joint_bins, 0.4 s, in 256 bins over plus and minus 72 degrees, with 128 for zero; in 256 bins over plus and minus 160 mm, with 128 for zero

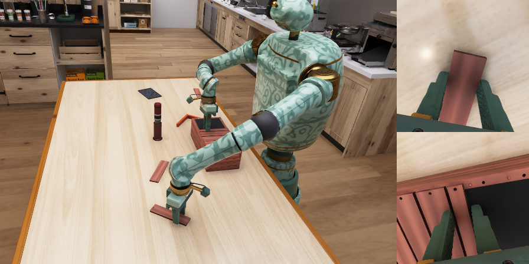R joints 63 33 -76 119 -151 107 48, 375 -69 875, 2 18 -98, -3 -98 -18, 23. L joints 86 28 -123 42 -85 67 133, 592 350 775, 0 0 -100, 63 77 0, 37. Torso joints 325. Base. Camera 785 1093 1575, -26 -82 -51, -96 26 7

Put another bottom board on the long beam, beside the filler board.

129 128 128 129 129 129 128 53 130 129 127 131 127 128 129 79 128 128 128 128
